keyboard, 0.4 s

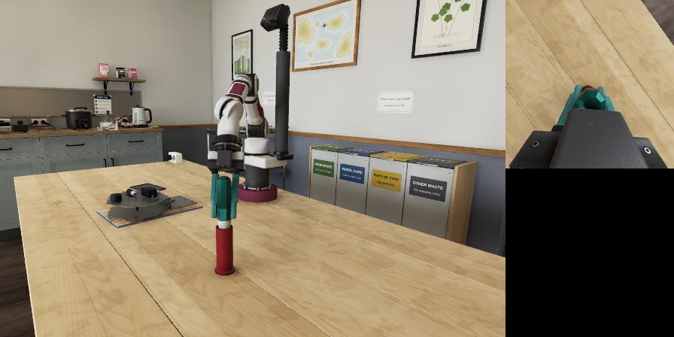R -63 233 681, -3 91 -41, -100 -1 5, 32. Camera 377, 0 19 98, 100 -1 0

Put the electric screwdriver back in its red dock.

> d1 f1 z21
